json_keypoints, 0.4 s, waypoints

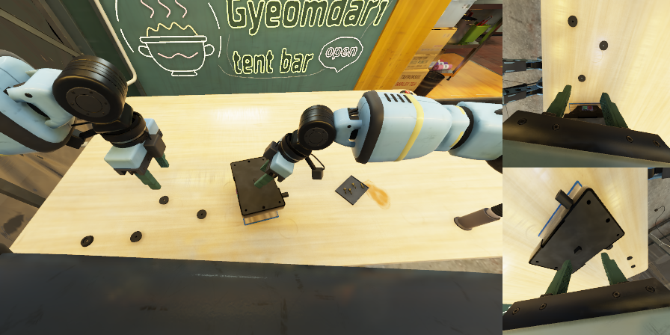R 451 -19 170, 1 48 -88, -96 26 13, 54. L 398 234 242, 0 0 -100, 100 4 0, 54. Base. Camera 174 3 574, 60 2 -80, 4 -100 0
{"right": {"points": [449.3, -76.4, 275.0, 486.5, -28.7, 164.9, 415.5, -9.0, 174.5]}, "left": {"points": [398.1, 234.3, 362.0, 434.9, 235.8, 241.9, 360.7, 233.0, 242.0]}, "base": [0.0, 0.0, 0.000]}

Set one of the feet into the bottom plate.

{"right": {"points": [441.6, -122.4, 258.7, 468.6, -42.6, 165.5, 416.8, -10.2, 207.9]}, "left": {"points": [395.2, 216.7, 298.2, 421.0, 189.7, 178.3, 368.9, 242.6, 178.2]}}
